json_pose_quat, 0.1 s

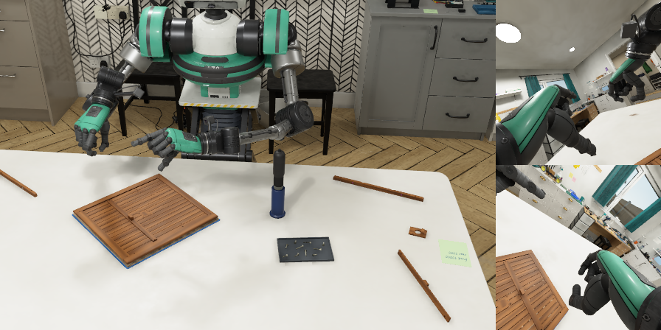R 566 -268 222, 19 -3 -98, 95 -25 19, 11, tips 17 28 106, 18 65 108, 7 43 74, -10 40 66, -21 39 59. L 621 -105 261, 25 -81 -53, -36 43 -83, 72, tips 15 12 123, 16 -106 124, 6 -44 75, -10 -40 66, -21 -39 60. Base. Camera 1856 273 1027, -84 -8 -53, -9 100 0
{"right": {"position": [0.566, -0.268, 0.222], "rotation": [0.072, 0.788, 0.608, 0.066], "gripper": 0.011, "thumb": [0.017, 0.028, 0.106], "index": [0.018, 0.065, 0.108], "middle": [0.007, 0.043, 0.074], "ring": [-0.010, 0.040, 0.066], "little": [-0.021, 0.039, 0.059]}, "left": {"position": [0.621, -0.105, 0.261], "rotation": [0.022, -0.223, 0.846, -0.485], "gripper": 0.072, "thumb": [0.015, 0.012, 0.123], "index": [0.016, -0.106, 0.124], "middle": [0.006, -0.044, 0.075], "ring": [-0.010, -0.040, 0.066], "little": [-0.021, -0.039, 0.060]}, "base": [0.000, 0.000, 0.000]}

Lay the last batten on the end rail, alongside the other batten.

{"right": {"position": [0.560, -0.290, 0.252], "rotation": [0.084, 0.739, 0.664, 0.084], "middle": [0.007, 0.044, 0.074]}, "left": {"position": [0.627, -0.071, 0.274], "rotation": [0.062, -0.186, 0.875, -0.442], "little": [-0.022, -0.039, 0.060]}}
